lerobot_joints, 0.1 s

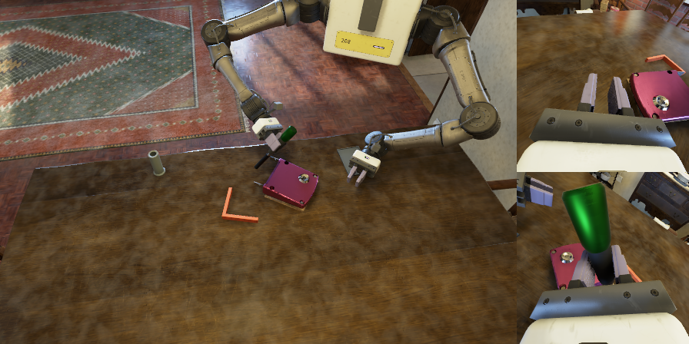R joints 68 58 -98 110 -78 -3 -62, 535 -171 210, 56 77 -31, 79 -38 49, 29. L joints 71 33 -122 110 -31 -73 -60, 524 109 127, 95 -25 -21, -25 -97 0, 22. Torso joints 616. Base. Camera 1345 86 1095, -59 -24 -77, -37 93 -1
{"right_j1.pos": 68.3, "right_j2.pos": 58.4, "right_j3.pos": -98.1, "right_j4.pos": 109.5, "right_j5.pos": -78.3, "right_j6.pos": -3.0, "right_j7.pos": -62.2, "right_grip.pos": 31, "left_j1.pos": 70.5, "left_j2.pos": 33.4, "left_j3.pos": -122.4, "left_j4.pos": 109.9, "left_j5.pos": -31.0, "left_j6.pos": -73.0, "left_j7.pos": -60.0, "left_grip.pos": 23, "t1.pos": 616.4, "forward.pos": 0.0, "left.pos": 0.0, "turn_left.pos": 0.0}

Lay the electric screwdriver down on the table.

{"right_j1.pos": 77.7, "right_j2.pos": 56.1, "right_j3.pos": -108.0, "right_j4.pos": 104.8, "right_j5.pos": -80.8, "right_j6.pos": 1.0, "right_j7.pos": -65.4, "right_grip.pos": 19, "left_j1.pos": 70.6, "left_j2.pos": 33.4, "left_j3.pos": -122.4, "left_j4.pos": 109.9, "left_j5.pos": -31.0, "left_j6.pos": -73.0, "left_j7.pos": -60.0, "left_grip.pos": 23, "t1.pos": 616.5, "forward.pos": 0.0, "left.pos": 0.0, "turn_left.pos": 0.0}
